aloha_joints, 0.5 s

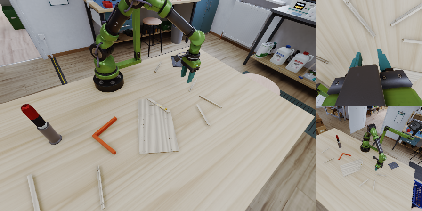R joints -35 32 21 94 -31 66 -42, 287 348 97, 0 0 -100, 100 -9 0, 47. Camera 703 -203 584, -50 44 -74, 59 80 8
[-0.616, 0.563, 0.358, 1.638, -0.546, 1.160, -0.741, 0.50]

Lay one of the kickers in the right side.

[-0.729, 0.822, 0.427, 1.306, -0.709, 1.286, -1.156, 0.56]
